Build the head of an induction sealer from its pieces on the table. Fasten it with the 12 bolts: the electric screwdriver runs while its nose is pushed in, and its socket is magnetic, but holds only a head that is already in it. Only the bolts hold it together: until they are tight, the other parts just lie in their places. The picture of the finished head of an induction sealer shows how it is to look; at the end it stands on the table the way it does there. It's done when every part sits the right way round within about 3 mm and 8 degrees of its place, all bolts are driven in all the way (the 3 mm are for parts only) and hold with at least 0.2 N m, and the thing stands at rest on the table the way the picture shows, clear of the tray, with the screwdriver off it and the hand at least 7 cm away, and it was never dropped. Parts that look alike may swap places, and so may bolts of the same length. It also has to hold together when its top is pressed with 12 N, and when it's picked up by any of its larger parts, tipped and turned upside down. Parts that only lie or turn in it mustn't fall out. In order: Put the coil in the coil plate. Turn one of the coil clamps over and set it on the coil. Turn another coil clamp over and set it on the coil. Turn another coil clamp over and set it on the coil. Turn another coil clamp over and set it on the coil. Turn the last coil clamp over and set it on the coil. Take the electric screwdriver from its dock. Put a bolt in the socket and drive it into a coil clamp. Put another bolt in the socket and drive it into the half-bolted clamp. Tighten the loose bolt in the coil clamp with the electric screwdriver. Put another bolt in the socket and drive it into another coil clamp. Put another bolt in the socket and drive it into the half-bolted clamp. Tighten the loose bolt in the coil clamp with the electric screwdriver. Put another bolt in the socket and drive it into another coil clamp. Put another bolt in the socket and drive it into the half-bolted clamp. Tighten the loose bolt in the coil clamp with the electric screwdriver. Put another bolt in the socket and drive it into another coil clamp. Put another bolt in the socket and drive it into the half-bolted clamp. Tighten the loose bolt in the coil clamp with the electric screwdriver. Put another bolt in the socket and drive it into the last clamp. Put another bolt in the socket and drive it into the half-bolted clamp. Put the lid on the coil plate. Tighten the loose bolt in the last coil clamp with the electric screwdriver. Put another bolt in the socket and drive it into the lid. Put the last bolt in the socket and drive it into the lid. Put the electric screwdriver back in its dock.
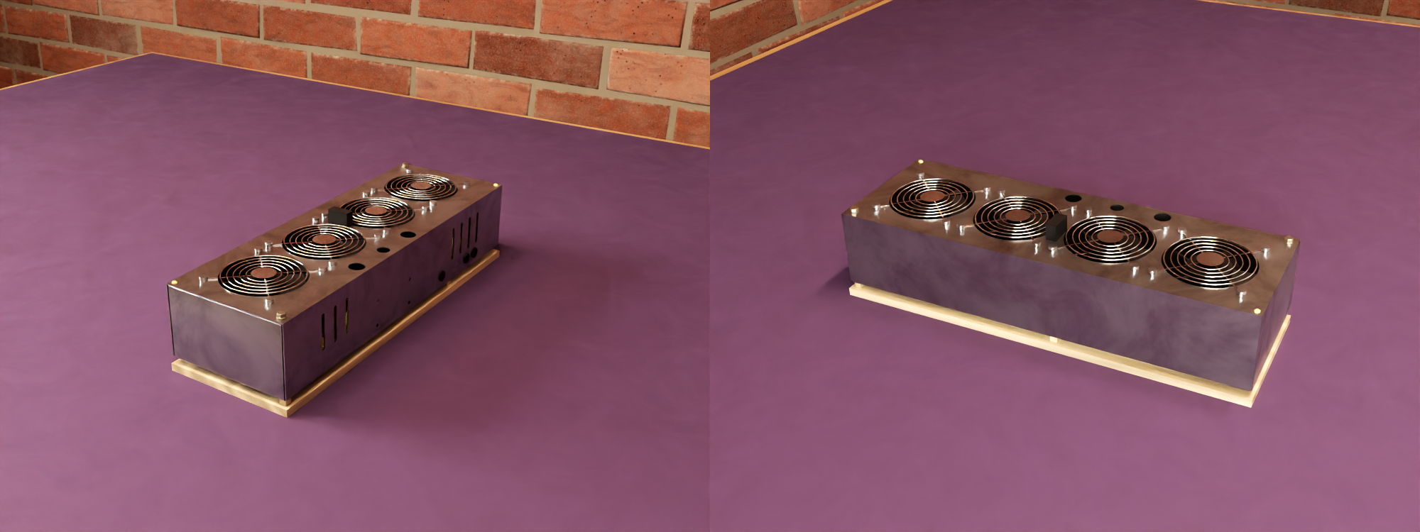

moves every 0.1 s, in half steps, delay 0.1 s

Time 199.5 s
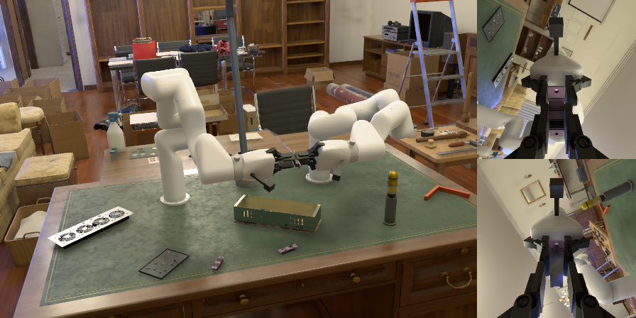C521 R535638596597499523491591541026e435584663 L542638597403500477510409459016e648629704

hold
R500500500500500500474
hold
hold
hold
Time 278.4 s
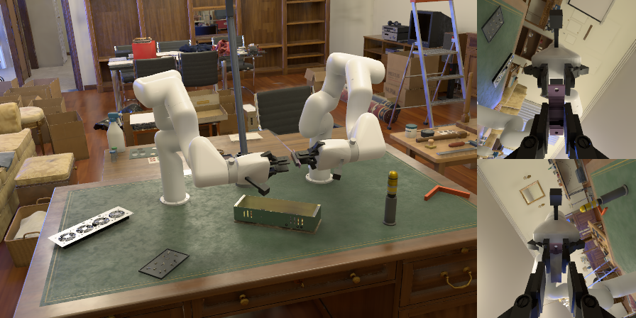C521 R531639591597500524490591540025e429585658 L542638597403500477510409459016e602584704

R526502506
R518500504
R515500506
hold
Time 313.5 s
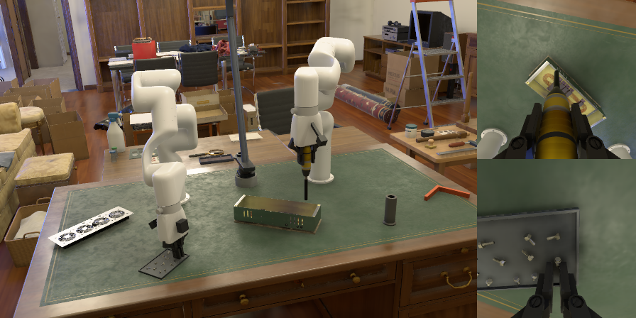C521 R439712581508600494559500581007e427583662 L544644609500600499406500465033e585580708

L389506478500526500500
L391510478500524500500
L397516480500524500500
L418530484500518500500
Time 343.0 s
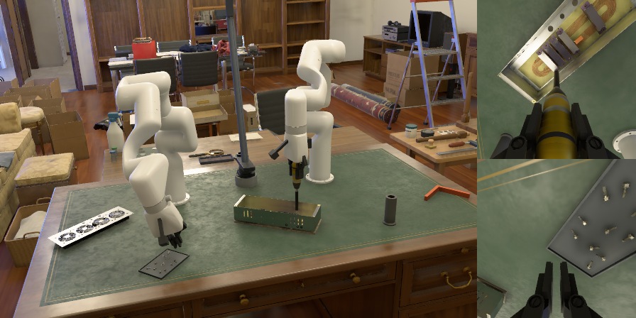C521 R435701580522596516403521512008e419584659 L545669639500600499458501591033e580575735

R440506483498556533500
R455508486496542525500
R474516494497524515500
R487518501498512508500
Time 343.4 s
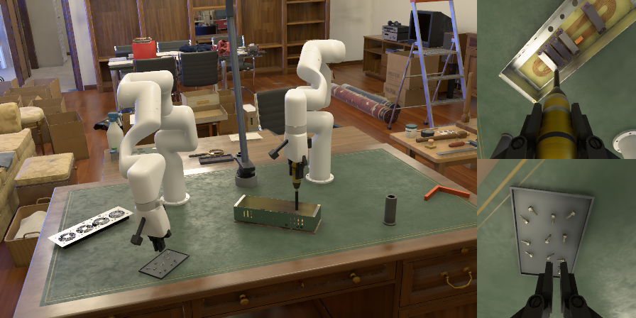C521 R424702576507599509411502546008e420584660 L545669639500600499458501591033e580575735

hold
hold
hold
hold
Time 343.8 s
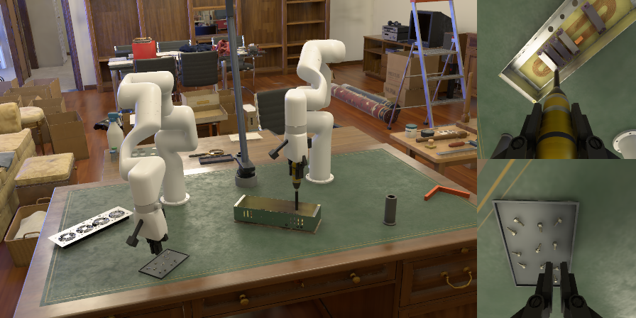C521 R423704576505600509413500549008e420584659 L544669639500600499458501591033e580575735

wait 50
R500504500500502500500 L500500500
R502516499500512500500 L501504502
R504528500500518500500 L500508504
R505534502500520500500 L500512504
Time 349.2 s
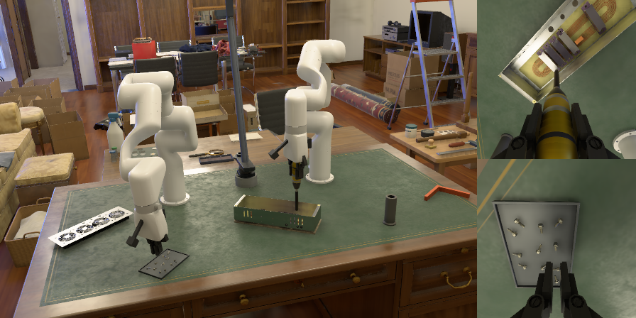C521 R423706576505600508416500554008e420585658 L545670639500600499458501591033e580575735

R503530498500516500500 L498510501
R500522500 L500510500
R501514502 L500506500
R501508502 L502504499
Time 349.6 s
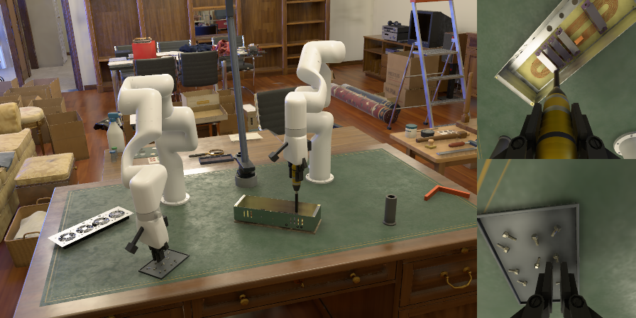C521 R423711576506599508420500561008e421587655 L544672639500600499458501591033e580575734

R501510502 L502500499
L503498501
R500504500
L499498503
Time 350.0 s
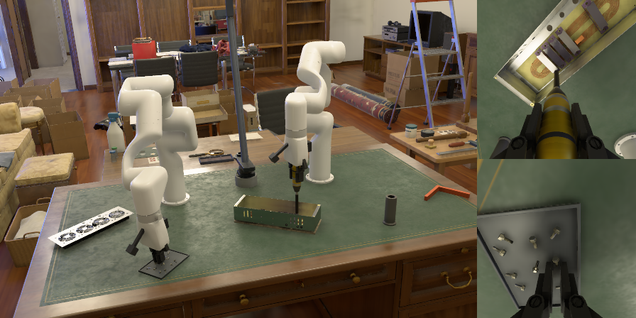C521 R424712576506600508420500561008e421587655 L545672639500600499458501591033e580575734

L498498501
hold
L500502500
L500504500
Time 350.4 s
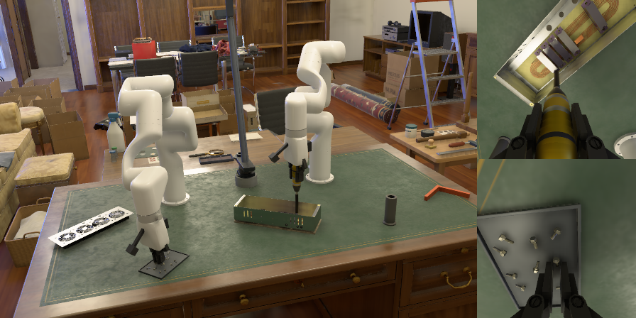C521 R424712576506600508420500561008e421587655 L545673640500600499458501591033e580575734

L503506501
hold
L504502500
L502500499
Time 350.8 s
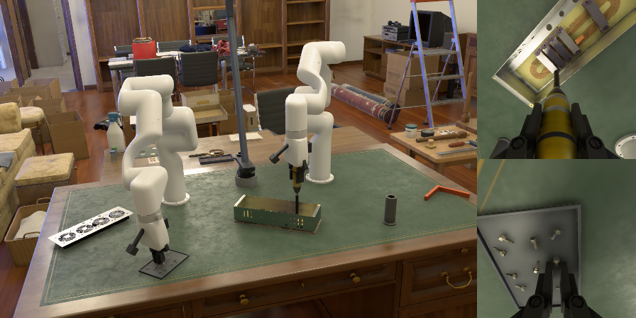C521 R424712576506600508420500561008e421587655 L545674640500600499458501591033e580575734

L499500498
L497500502
hold
R501504502 L502498503
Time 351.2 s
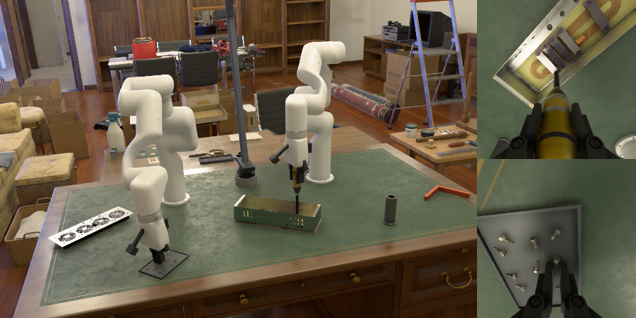C521 R424712576506600508420500561008e421587655 L545674640500600499458501591033e580575734

hold
L502498499
hold
L497498499
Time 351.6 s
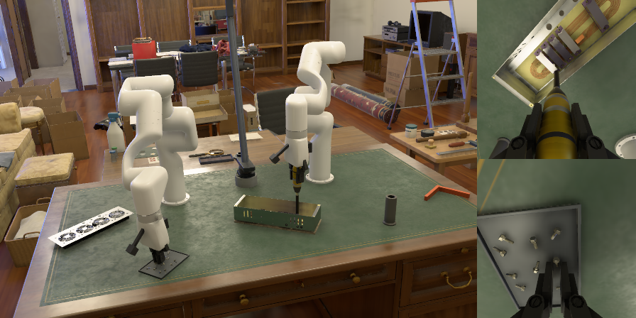C521 R424712576506600508420500561008e421587655 L545674640500600499458501591033e580575734

hold
L499500503
L503500501
hold
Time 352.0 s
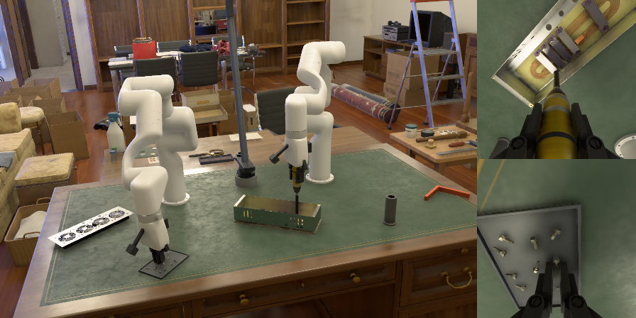C521 R424712576506600508420500561008e421587655 L545674640500600499458501591033e580575734

hold
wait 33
R501504502502500499495 L499500498
hold
L498502497
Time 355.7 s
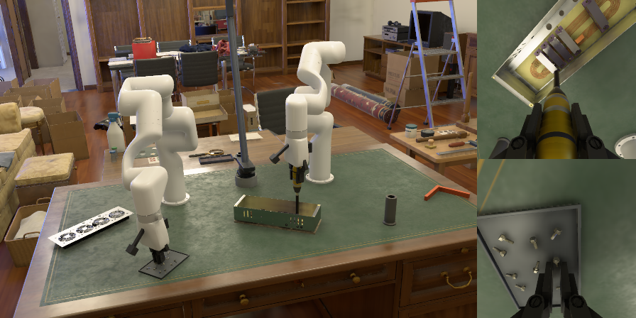C521 R424712576506599508421500561006e421587655 L545674640500600500458501591033e580575734

R501504502500500500500 L500502496
hold
L500500500
L499500503
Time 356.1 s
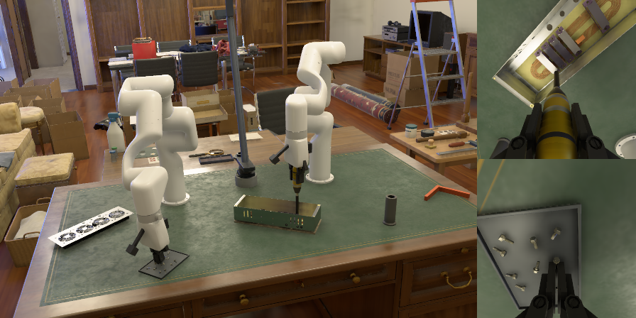C521 R424712576506600508421500561002e421587655 L545674639500600500458500591033e580575733

L498500501
L500500500
L502500499
L503500501
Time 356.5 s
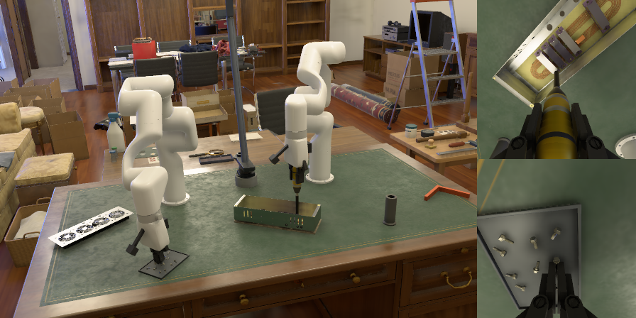C521 R424712576506600508421500561002e421587655 L545674639500600499458501591033e580575733

L501500502
L499500503
L498500501
L499500498
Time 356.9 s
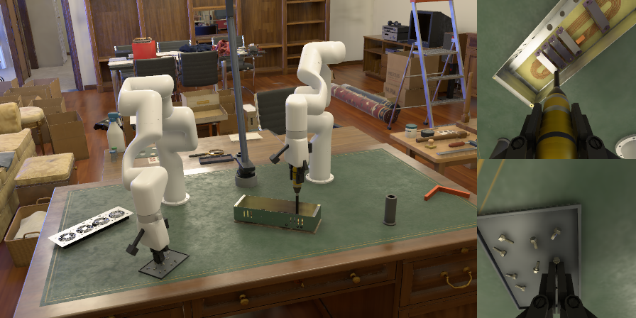C521 R424712576506600508421500561002e421587655 L545674640500600499458501591033e580575734

L503500498
hold
L502500503
hold
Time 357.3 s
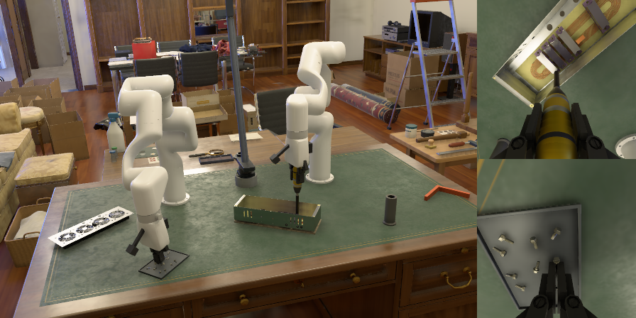C521 R424712576506600508421500561002e421587655 L545674639499600499458500591033e580575734

L499502503
L500502500
hold
hold
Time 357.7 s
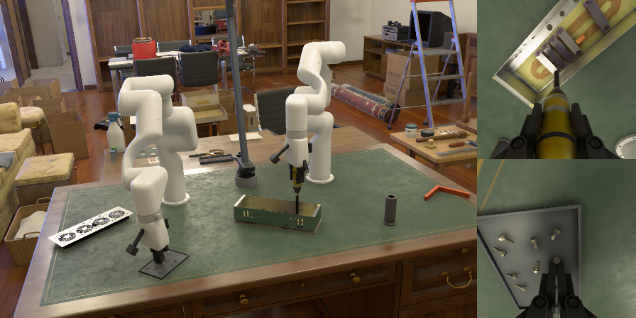C521 R424712576506600508421500561002e421587655 L545674640500600499458501591033e580575734

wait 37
R501496502
R504480503501496497500 L501506502
R519460505501482490500 L501510502
R542446509503460480500 L501512502
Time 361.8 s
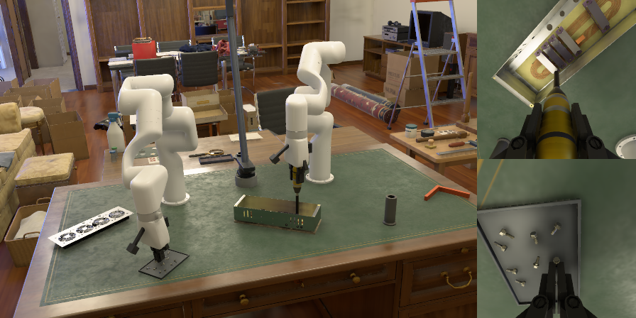C521 R425709577508599509418502557002e420586657 L545674640500600499458501591033e580575734

R564452517504440470500 L501510502
R578470520502428462500 L501510502
R582484520498422455500 L502510503
R586496523496424452500
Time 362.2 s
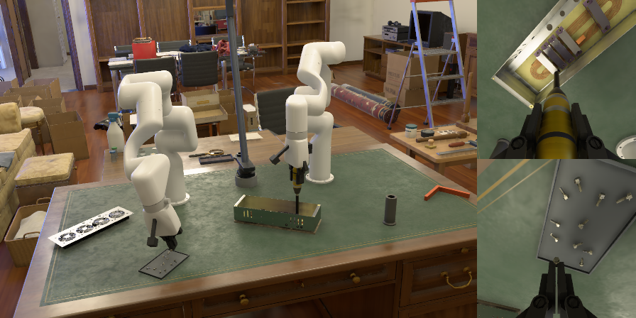C521 R440702581526595517404524513002e419585659 L545675640500600499458501591033e580575734

R583500522490426450500 L502510503
R588500522487426448500e475518473
R585502521481430446500 L501510502
R584502519478432444500
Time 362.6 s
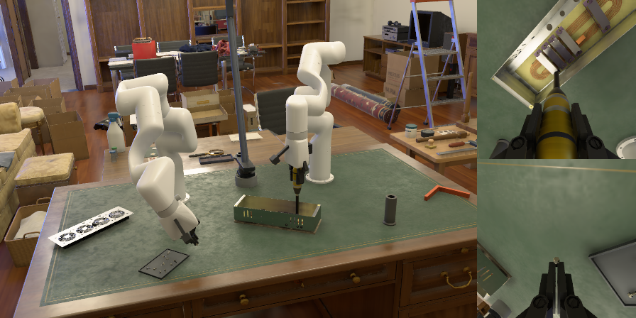C521 R457701585546584528424553463002e415588654 L545675640500600499458501591033e580575734

R586502523474436441500 L501510502
R586500523471438441500
R586498523467442438500 L499508503
R585494521465446437500 L499504503
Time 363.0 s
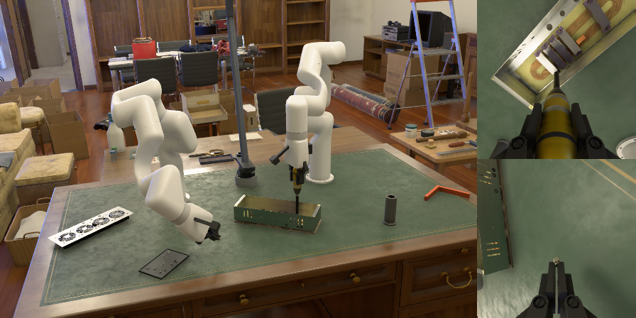C521 R474701590562569537474563427002e410594647 L545675640500600499458501591033e580575734

R584496524461450435500 L498500501
R582494523459454436500 L500498500
R583496525456458433500
R584496524453462432500
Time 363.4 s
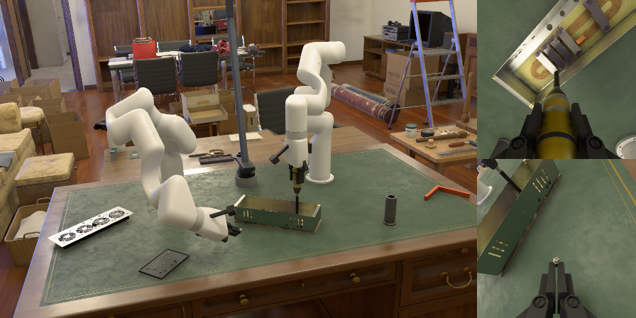C521 R491700595576548544527539412002e404603640 L545674640500600499458501591033e580575734

R579496522457472439500
R576494524464478449500
R563494522476488465500
R545496518488494484500
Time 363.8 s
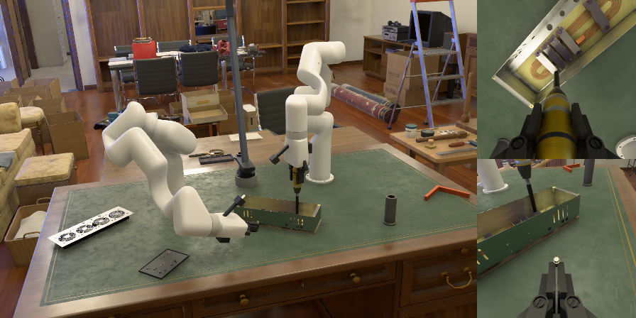C521 R507699600582531547549502413002e400614633 L545674640500600499458501591033e580575734

R526498513
hold
hold
hold
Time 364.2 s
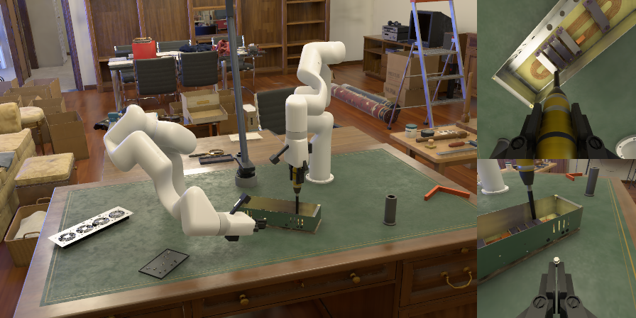C521 R510699601583530548550500413002e401615632 L545674640500600499458501591033e580575734

hold
hold
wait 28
L500500500502496499500
L499496498502490499500
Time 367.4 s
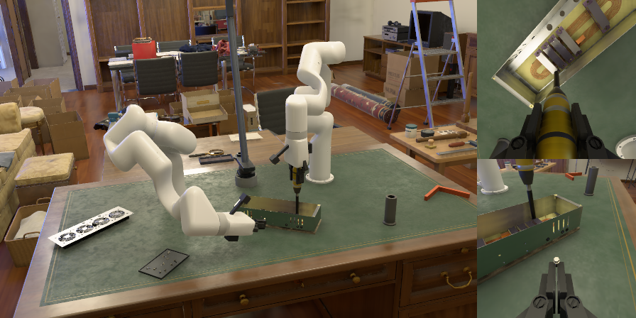C521 R510699601583530547550500413002e401615633 L545674640500600499457501590033e580575734

L498492497502490499500
L498490497
hold
hold
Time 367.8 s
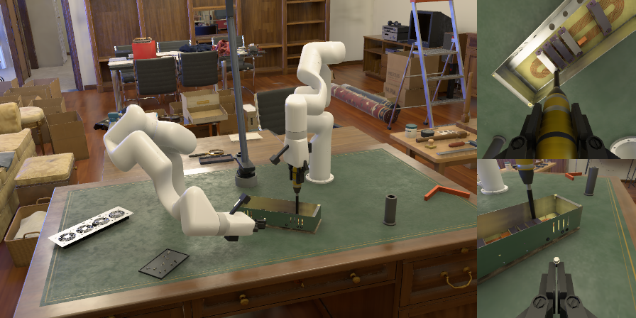C521 R510699601583530547550500413002e401615633 L545673639500600500453501589033e580575733

hold
hold
L499496498
hold
hold
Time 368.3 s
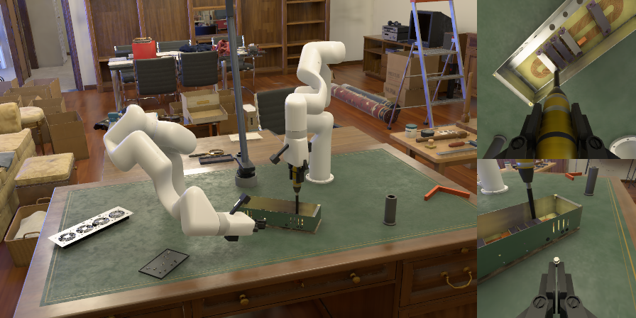C521 R510699601583530547550500413002e401615633 L545673639501600500453500589033e580575733

hold
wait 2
L500494500
L500482500
L499462498
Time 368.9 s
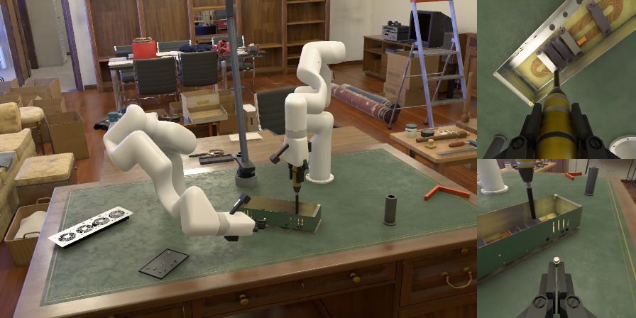C521 R510699601583530547550500413002e401615633 L545672639500600500454500589033e580575734

L501438497
L497422495
L484420479
L465432462500502500500
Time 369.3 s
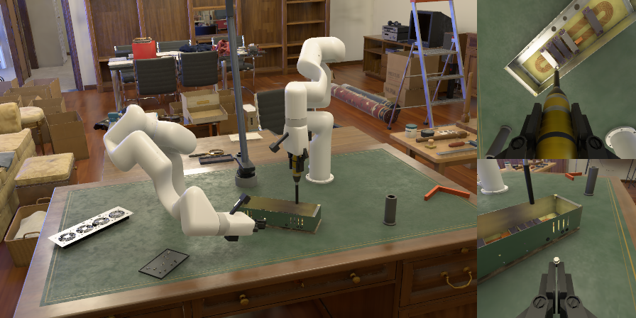C521 R510699601583530547550500413002e401615633 L544658637500600499453501588033e580575736

L443456443502504499500
L429472427500504500500
L426486418500504500500
L425490411
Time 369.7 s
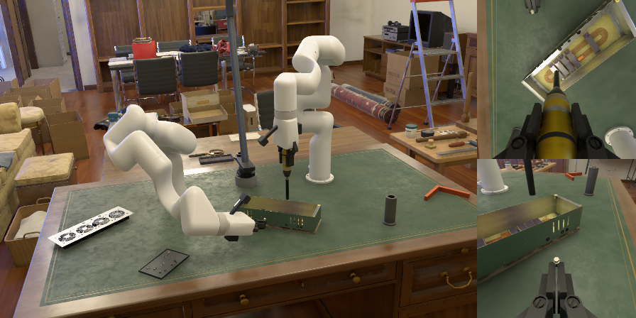C521 R510699601583531547550500413002e401615633 L531651623500600500456501590033e576577719

L426496418500504500500
L425500423
L435504433498504501500
L451506445
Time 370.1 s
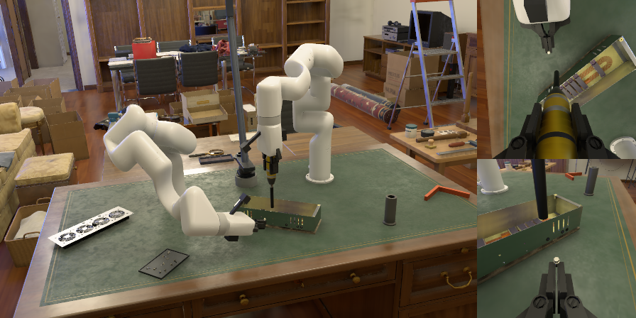C521 R510699601583531547550500413002e401615633 L517652608501600500458500591033e570584700

L469508465498502501500
L483512482
L493508492
hold
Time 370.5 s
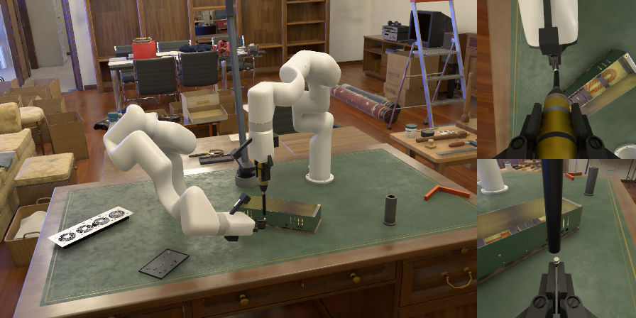C521 R510699601583531547550500413002e401615633 L512654603501600500459500591033e567588694

hold
hold
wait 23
L500500500
L503508501
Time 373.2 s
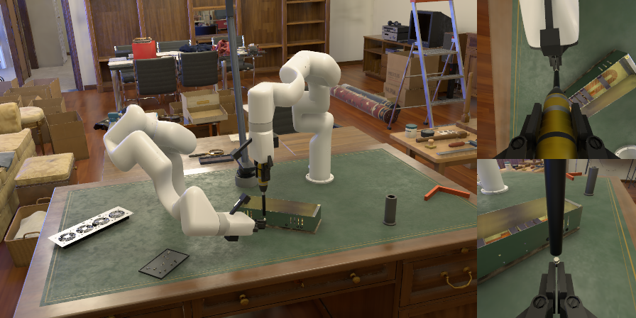C521 R510699601583530547550500413002e401615633 L512654603500600499459501591033e567588694

L503514501
L503514501
L500510500
L500506500
